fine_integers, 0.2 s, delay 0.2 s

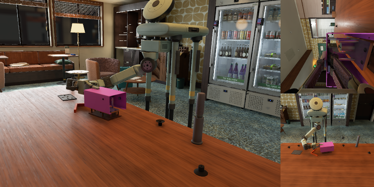R 733 139 138, -20 98 3, -1 3 -100, 1. Base. Camera 1307 1246 419, -61 -76 -24, -78 62 2
73337,13909,13771,-15329,-1554,1623,87,0,0,0

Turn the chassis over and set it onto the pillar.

73280,13861,11598,-15180,-1529,1640,1,1,10,0
